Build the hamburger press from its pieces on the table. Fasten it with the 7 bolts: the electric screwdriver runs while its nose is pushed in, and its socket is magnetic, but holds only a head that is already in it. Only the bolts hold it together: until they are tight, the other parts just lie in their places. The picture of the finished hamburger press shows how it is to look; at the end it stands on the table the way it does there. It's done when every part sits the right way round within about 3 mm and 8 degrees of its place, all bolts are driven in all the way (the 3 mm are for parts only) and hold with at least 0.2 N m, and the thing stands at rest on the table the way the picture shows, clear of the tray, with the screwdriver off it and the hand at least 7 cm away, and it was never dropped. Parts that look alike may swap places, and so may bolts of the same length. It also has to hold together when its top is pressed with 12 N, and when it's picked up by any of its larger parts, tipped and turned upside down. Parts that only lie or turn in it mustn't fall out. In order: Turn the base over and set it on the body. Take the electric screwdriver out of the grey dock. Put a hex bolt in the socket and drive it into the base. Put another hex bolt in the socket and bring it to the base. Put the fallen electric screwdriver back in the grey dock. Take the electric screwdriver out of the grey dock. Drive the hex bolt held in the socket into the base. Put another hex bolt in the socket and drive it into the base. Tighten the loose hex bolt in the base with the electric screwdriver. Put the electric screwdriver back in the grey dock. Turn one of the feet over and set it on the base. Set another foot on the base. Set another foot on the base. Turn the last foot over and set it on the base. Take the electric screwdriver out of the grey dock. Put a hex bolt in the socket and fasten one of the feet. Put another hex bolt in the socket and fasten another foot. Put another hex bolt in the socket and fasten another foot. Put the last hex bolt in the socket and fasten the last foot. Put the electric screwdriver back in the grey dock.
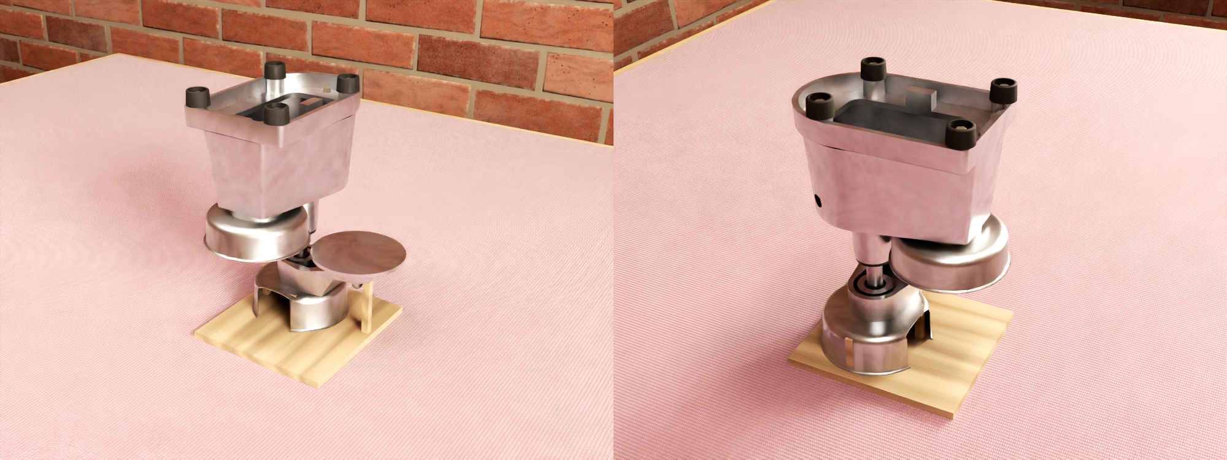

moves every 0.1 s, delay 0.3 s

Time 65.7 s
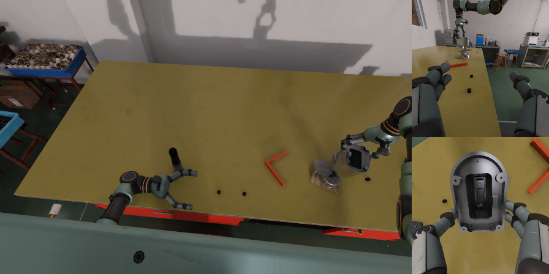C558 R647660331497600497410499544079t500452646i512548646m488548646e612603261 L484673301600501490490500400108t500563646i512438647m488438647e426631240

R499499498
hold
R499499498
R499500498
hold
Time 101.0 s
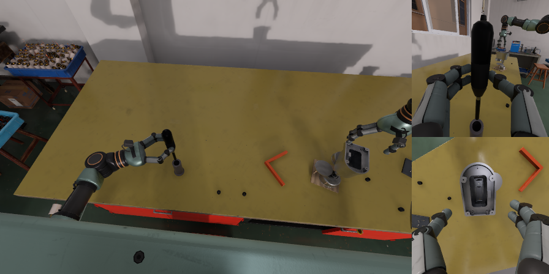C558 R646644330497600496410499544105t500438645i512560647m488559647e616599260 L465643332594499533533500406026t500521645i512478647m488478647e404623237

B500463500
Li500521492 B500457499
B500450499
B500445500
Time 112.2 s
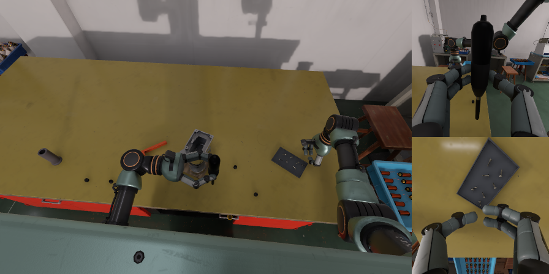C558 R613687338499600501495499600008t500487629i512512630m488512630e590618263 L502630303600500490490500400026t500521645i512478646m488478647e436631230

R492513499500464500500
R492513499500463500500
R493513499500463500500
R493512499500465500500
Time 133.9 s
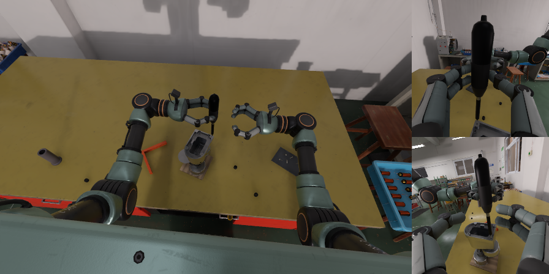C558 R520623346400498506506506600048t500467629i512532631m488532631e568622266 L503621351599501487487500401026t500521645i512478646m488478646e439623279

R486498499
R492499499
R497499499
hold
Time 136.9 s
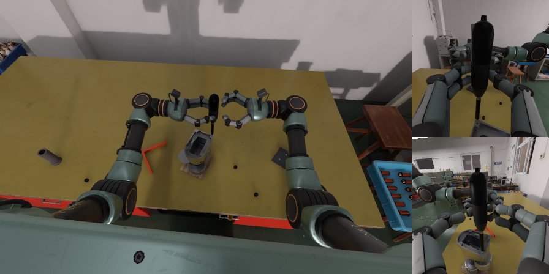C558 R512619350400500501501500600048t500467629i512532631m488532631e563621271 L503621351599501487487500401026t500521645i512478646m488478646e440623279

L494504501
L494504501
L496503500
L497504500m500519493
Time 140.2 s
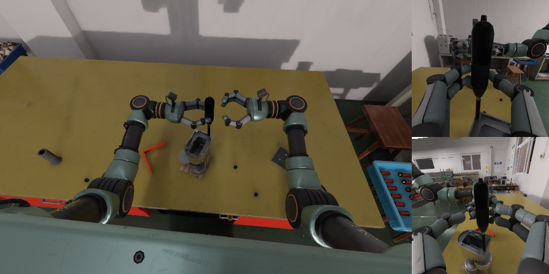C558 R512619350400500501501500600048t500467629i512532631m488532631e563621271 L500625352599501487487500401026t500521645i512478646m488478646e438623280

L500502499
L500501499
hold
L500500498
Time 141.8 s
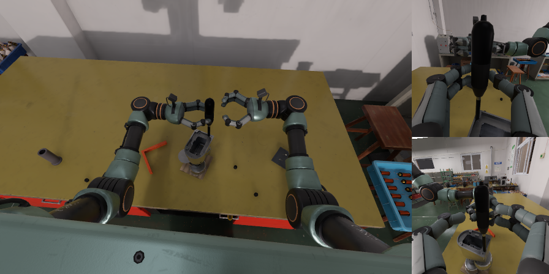C558 R512619350400500501501500600048t500467629i512532631m488532631e563621271 L500627352599501487487500401026t500521645i512478646m488478646e438622281

L499502499
hold
L500503499
hold
hold
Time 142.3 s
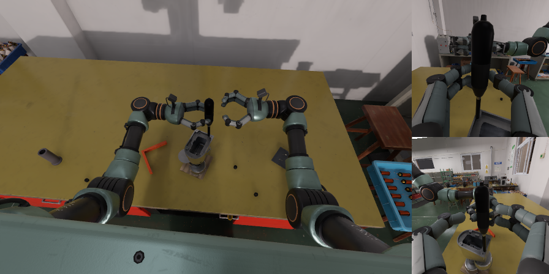C558 R512619350400500501501500600048t500467629i512532631m488532631e563621271 L500628353599501487487500401026t500521645i512478646m488478646e438622281

hold
hold
L499503499
Lm500519494
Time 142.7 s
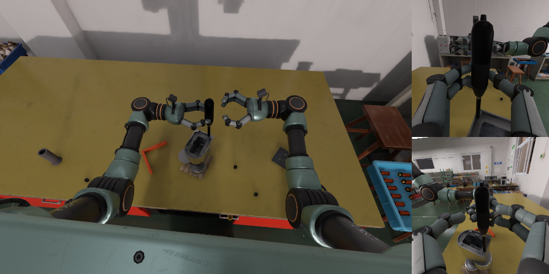C558 R512619350400500501501500600048t500467629i512532631m488532631e563621271 L500628353599501487487500401026t500521645i512478646m488478646e438622281

hold
hold
hold
hold
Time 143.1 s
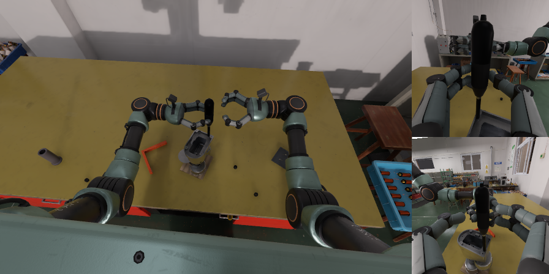C558 R512619350400500501501500600048t500467629i512532631m488532631e563621271 L500628353599501487487500401026t500521645i512478646m488478646e438622281

hold
hold
hold
hold
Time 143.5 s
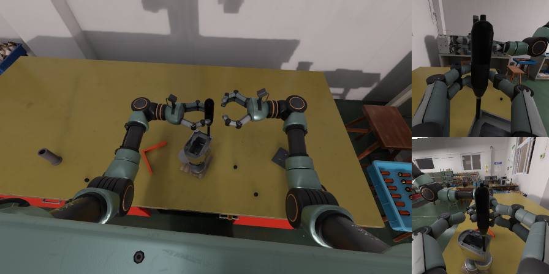C558 R512619350400500501501500600048t500467629i512532631m488532631e563621271 L500628353599501487487500401026t500521645i512478646m488478647e438622281

hold
L500501499
L500499499
L500498499
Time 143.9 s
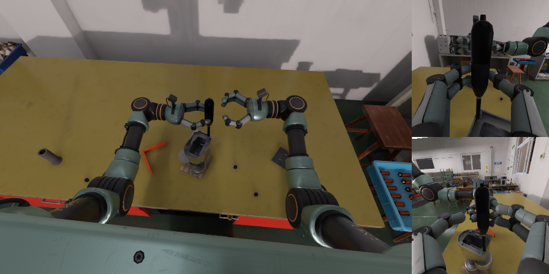C558 R512619350400500501501500600048t500467629i512532631m488532631e563621271 L500628353599501487487500401026t500521645i512478646m488478647e438622281

L500498499
hold
hold
hold
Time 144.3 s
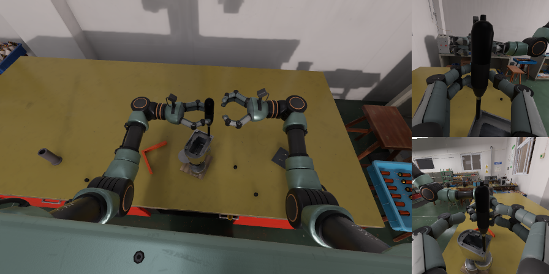C558 R512619350400500501501500600048t500467629i512532631m488532631e563621271 L500627353599501487487500401026t500521645i512478646m488478647e438622281

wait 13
L500500499
L500501500
hold
L500501500
Lm500519493
L501502499
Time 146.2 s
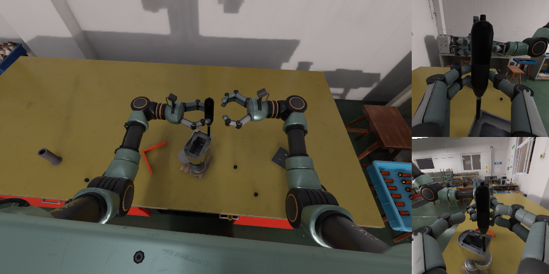C558 R512619350400500501501500600048t500467629i512532631m488532631e563621271 L500627353599501487487500401026t500521645i512478646m488478647e438622281

hold
L500501498
hold
L499502498
L499502499
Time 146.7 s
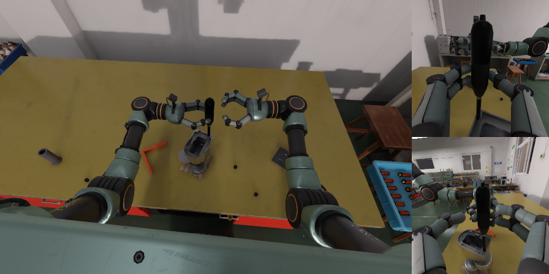C558 R512619350400500501501500600048t500467629i512532631m488532631e563621271 L500628353599501487487500401026t500521645i512478646m488478647e438622281

hold
hold
L500502499
hold
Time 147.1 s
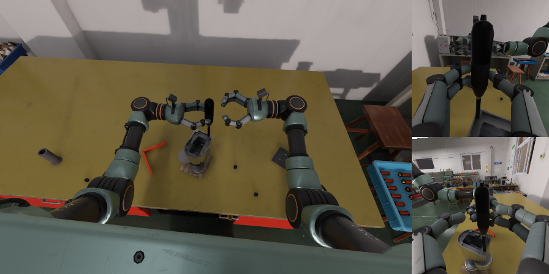C558 R512619350400500501501500600048t500467629i512532631m488532631e563621271 L500628353599501487487500401026t500521645i512478646m488478647e438622281

hold
hold
Lt500475488
hold
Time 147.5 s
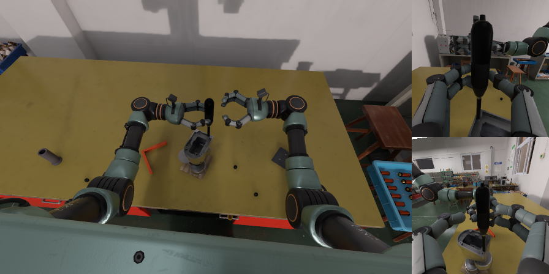C558 R512619350400500501501500600048t500467629i512532631m488532631e563621271 L500628353599501487487500401026t500521645i512478646m488478647e438622281

hold
hold
Lt500475489
L500500499
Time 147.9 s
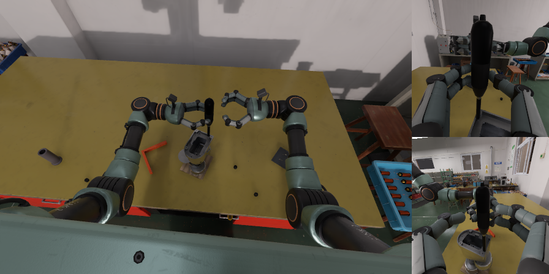C558 R512619350400500501501500600048t500467629i512532631m488532631e563621271 L500628353599501487487500401026t500521645i512478646m488478647e438622281

L500499499
L500498499
L500497499
L500497499
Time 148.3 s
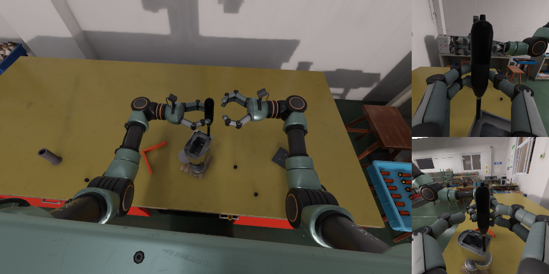C558 R512619350400500501501500600048t500467629i512532631m488532631e563621271 L500628353599501487487500401026t500521645i512478646m488478647e438622281

Li500519494
hold
Lm500520493
Li500520493
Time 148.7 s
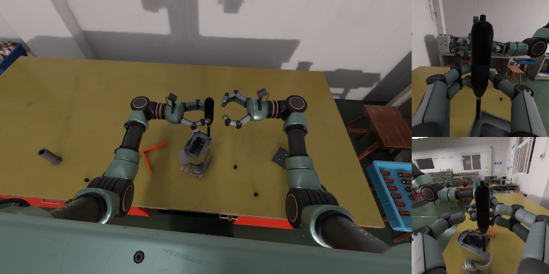C558 R512619350400500501501500600048t500467629i512532631m488532631e563621271 L500627353599501487487500401026t500521645i512478646m488478647e437622280

hold
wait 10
L500500500
L500502501
L500503500
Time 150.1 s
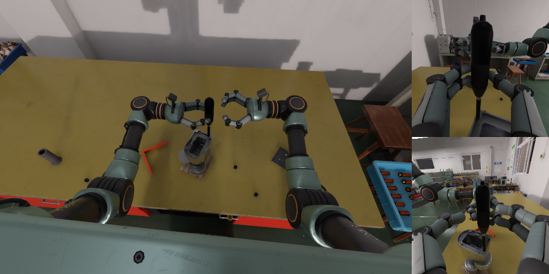C558 R512619350400500501501500600048t500467629i512532631m488532631e563621271 L500627352599501487487500401026t500521645i512478646m488478647e438622280

L500504499
L501504499
L501503499t500476489
hold
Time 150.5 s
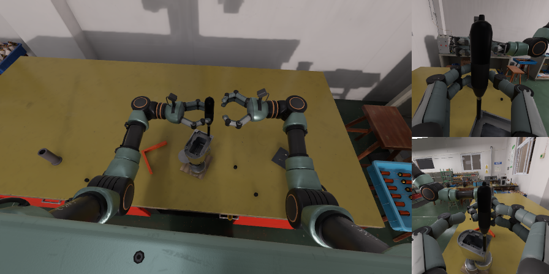C558 R512619350400500501501500600048t500467629i512532631m488532631e563621271 L500628353599501487487500401026t500521645i512478646m488478647e438622282

L500503497
hold
L499503497
L498503498
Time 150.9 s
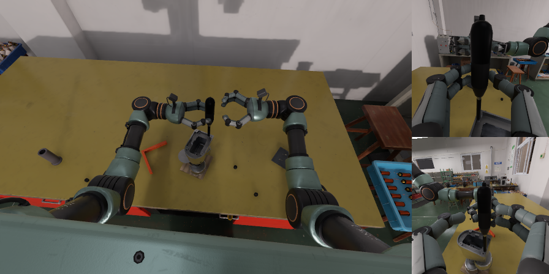C558 R512619350400500501501500600048t500467629i512532631m488532631e563621271 L500628353599501487487500401026t500521645i512478646m488478647e438622282

hold
L498503499
L498503500
hold
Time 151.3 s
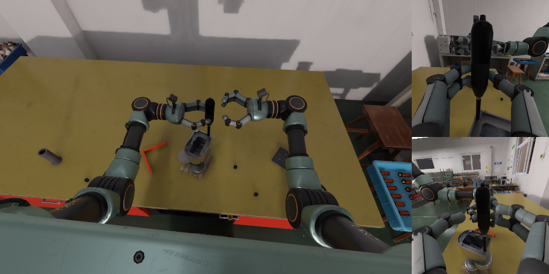C558 R512619350400500501501500600048t500467629i512532631m488532631e563621271 L500628353599501487487500401026t500521645i512478646m488478647e438622281

L500503499
hold
hold
hold
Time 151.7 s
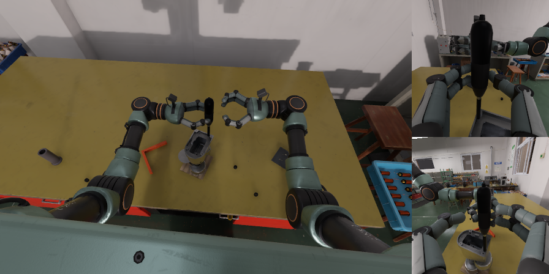C558 R512619350400500501501500600048t500467629i512532631m488532631e563621271 L500628353599500487487500401026t500521645i512478646m488478647e438622282

hold
L500502498
hold
hold
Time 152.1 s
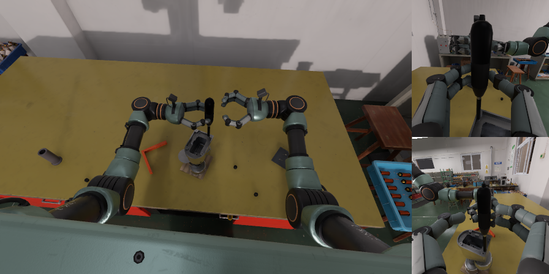C558 R512619350400500501501500600048t500467629i512532631m488532631e563621271 L500628353599501487487500401026t500521645i512478646m488478647e438622282

L499501498
L499499498
L499497499
L500493499
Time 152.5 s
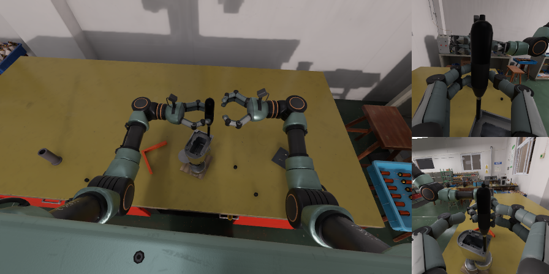C558 R512619350400500501501500600048t500467629i512532631m488532631e563621271 L500628353599501487487500401026t500521645i512478646m488478647e438622281

L500488499
L500486498
L500489497
L500493498
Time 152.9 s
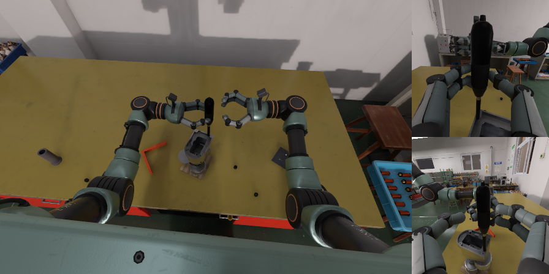C558 R512619350400500501501500600048t500467629i512532631m488532631e563621271 L500626353599501487487500401026t500521645i512478646m488478647e438622281

hold
L500498499
hold
hold
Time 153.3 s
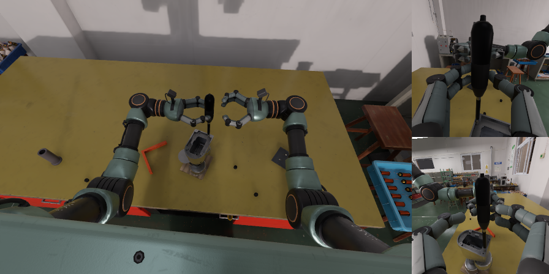C558 R512619350400500501501500600048t500467629i512532631m488532631e563621271 L500623353599501487487500401026t500521645i512478646m488478647e437622281

hold
hold
hold
hold
hold
hold
hold
hold
hold
hold
hold
hold
hold
hold
hold
hold
hold
hold
Lt500476490
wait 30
Lm500521492
hold
hold
hold
hold
hold
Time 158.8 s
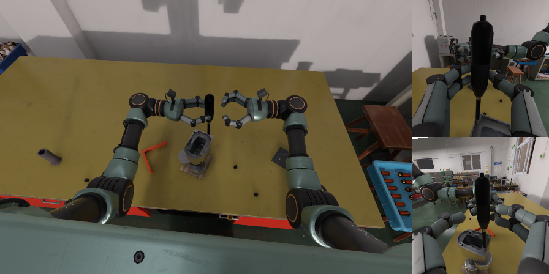C558 R512619350400500501501500600048t500467629i512532631m488532631e563621271 L500623353599501487487500401026t500521645i512478646m488478647e437622280

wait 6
L500494499
L500488498
L500478499
L500471500
L500466500
L500467499
L500472498
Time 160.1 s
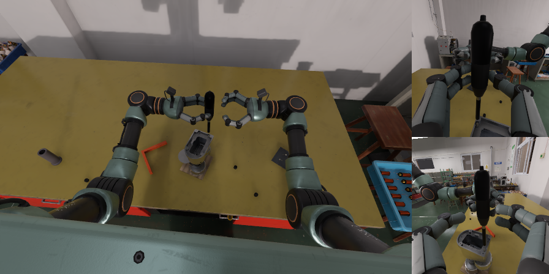C558 R512619350400500501501500600048t500467629i512532631m488532631e563621271 L500617353599501487487500401026t500521645i512478646m488478647e437622281

L500481498
L500490498
hold
hold
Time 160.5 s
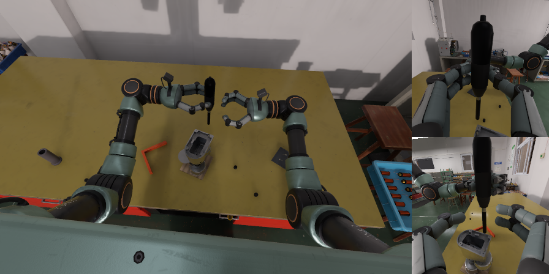C558 R512619350400500501501500600048t500467629i512532631m488532631e563621271 L500606353599501487487500401026t500521645i512478646m488478647e436621282

hold
hold
R500500498 L500500499
R500506498e500506501 L500505499e501505503
R500513498e500514501 L500512499e501513503
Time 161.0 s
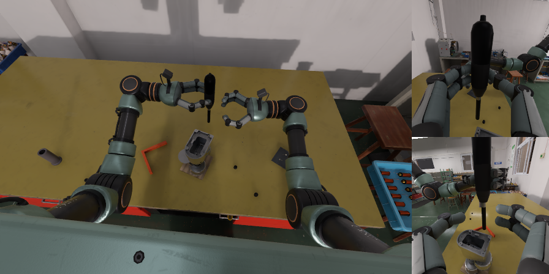C558 R512619350400500501501500600048t500467629i512532631m488532631e563621271 L500605353599501487487500401026t500521645i512478646m488478647e436621282

R500516499e500518502 L501516498e501517502
R500512499 L501512499
hold
R500500498
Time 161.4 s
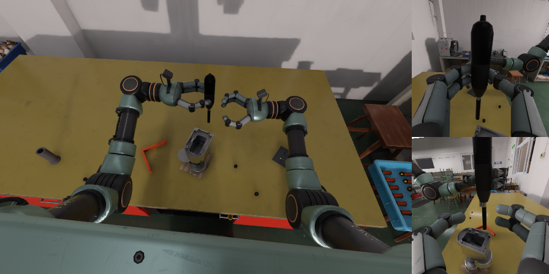C558 R512619350400500501501500600048t500467629i512532631m488532631e563621271 L500605353599501487487500401026t500521645i512478646m488478647e437621283

hold
hold
Lt500477490
hold
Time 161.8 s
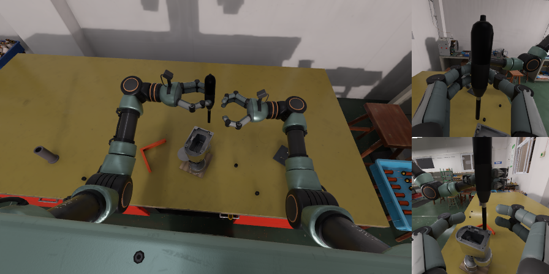C558 R512620350400500501501500600048t500467629i512532631m488532631e563621271 L500605353599501487487500401026t500521645i512478646m488478647e437621282

hold
hold
hold
hold
hold
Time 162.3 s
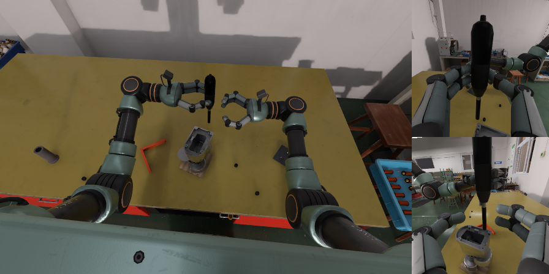C558 R512620350400500501501500600048t500467629i512532631m488532631e563621271 L500605353599501487487500401026t500521645i512478646m488478647e437621282

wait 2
R500500499501500500500t500500501i500499500 L500498496
R501502499502501499500t500504500i500496499m500496499 L500498491
R502505500505501497500t500508498i500493498m500493498 L501498483
R505510501508501495500t500513495i500489496m500489496 L502498473
R507516502513501493500t500512495i500489497m500489497 L503498462
R510523503517501490500t500511496i500490497m500490497 L503498454500499499500
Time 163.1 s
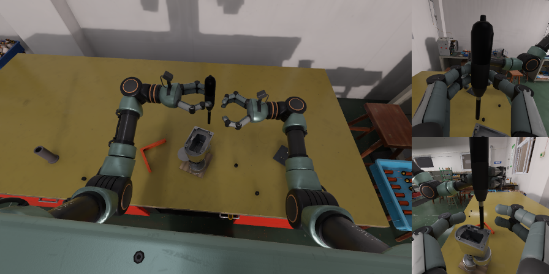C558 R513621350400502502502497600042t500470629i512529630m488529630e563621270 L500605350599501487487500401026t500521645i512478646m488478647e436623280

R514529504522500486500t500506499i500494499m500494499 L503498448
R518534506526499483500t500506499i500494499m500494499 L503499445
R522537506528497481500t500506499i500494499m500494499 L504500447500500500500
R525539505528495480500t500507498i500493499m500493499 L504502449500499500500
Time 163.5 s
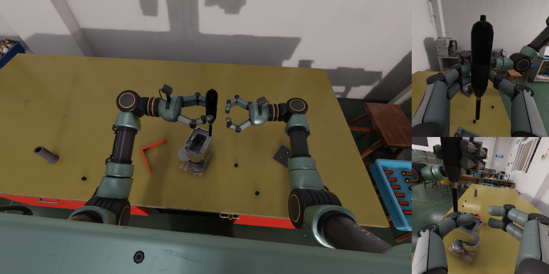C558 R517631352401515505501474596017t500484625i512517627m488517627e566620271 L501605333599501489489500401026t500521645i512478646m488478647e435629263

R527540503529492479500t500507498i500493499m500493499 L503503453e503507455
R530539501529490478500t500506499i500493500m500493500 L502506460
R532535500526488479500t500505500i500494500m500494500 L501510472
R533533499525486479500t500504501 L501516483
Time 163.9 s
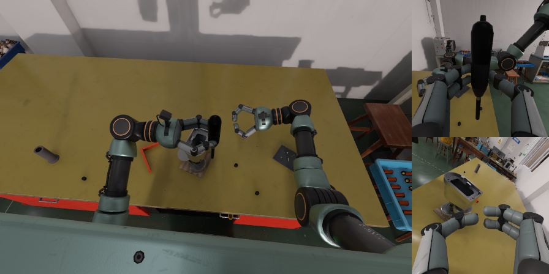C558 R527648355408539509482440578003t500491623i512510626m488510626e569620271 L502606312600501490490500400026t500521645i512478646m488478647e436632243

R535533499524484478500t500493507i500505505m500505505 L500521491
R537533498522482478500t500492506 L500524496
R537530497520481479500i500506504 L499525499
R539529494519479479500 L499525500
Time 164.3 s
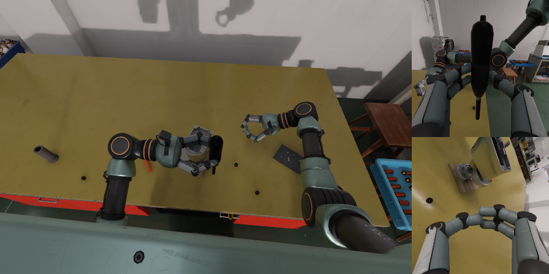C558 R542664356422562511449427546000t500494625i512506627m488506627e573619271 L503612304599501490490500401026t500521645i512478646m488478647e437632233

R541529491518477479500 L500525500
R542526491516476479500m500501500 L500521499
R542523491514474479500 L500517499
R542521491512473479500 L500512499
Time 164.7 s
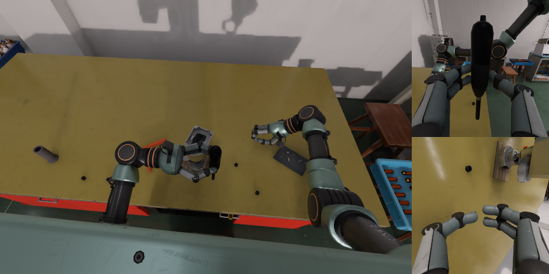C558 R559677354440580510421439508007t500487629i512512631m488511631e577619270 L503622304599500490490500401026t500521645i512478646m488478647e437631231

R543518491510472480500 L500506498
R544515490508471481500
R546513489506470481500
R547512488504469481500 L499499499
